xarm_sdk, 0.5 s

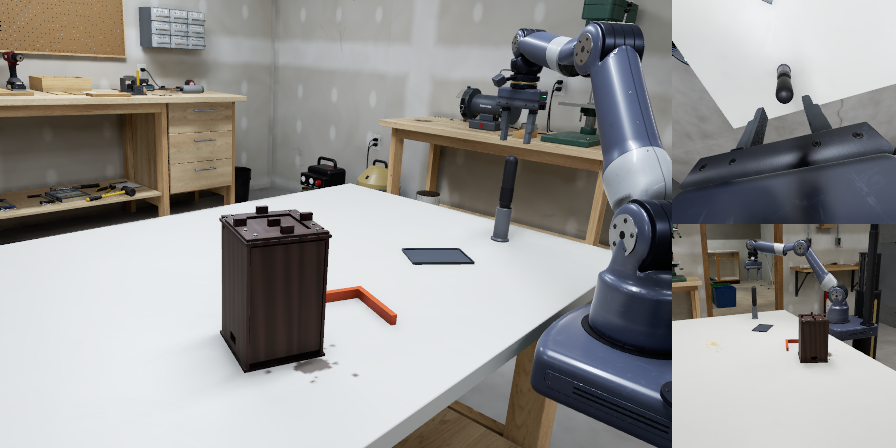R 492 -379 272, 1 0 -100, 100 -3 1, 52. Base. Camera -121 951 436, 64 -71 -29, -73 -68 6
arm.set_servo_cartesian([491.7, -378.9, 272.2, 179.6, -0.1, 88.4])
arm.set_gripper_position(403)
base.move(0.0, 0.0, 0.0)

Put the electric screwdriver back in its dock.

arm.set_servo_cartesian([491.7, -378.7, 278.1, 179.7, -0.2, 88.4])
